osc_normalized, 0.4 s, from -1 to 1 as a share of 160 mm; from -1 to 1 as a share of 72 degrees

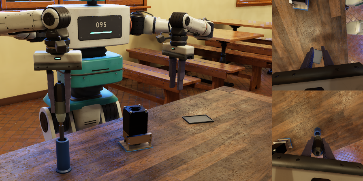R 510 -332 963, 0 0 -100, -42 -91 0, 30. L 401 200 927, 0 0 -100, -100 -9 0, 30. Base. Camera 1441 -697 1311, -79 54 -29, 56 83 2

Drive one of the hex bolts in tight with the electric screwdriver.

[-0.010, 0.243, 0.339, -0.005, 0.000, -0.127, 1.00, 0.000, 0.000, 0.000, 0.000, 0.000, 0.000, 0.53, 0.000, 0.000, 0.000]
